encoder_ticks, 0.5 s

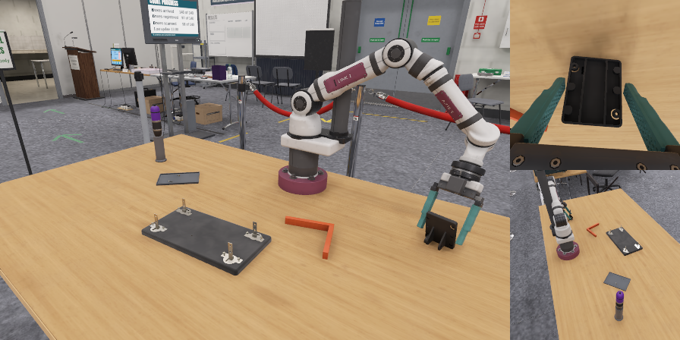R joints -89 54 82 -49 64 108, 109 448 801, 42 -11 -90, 25 97 0, 80. Camera 907 504 1232, -73 -57 -38, -62 79 0
1031,2664,2983,1491,2777,3273,80

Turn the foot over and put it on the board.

1153,2607,3048,1810,2622,3022,80
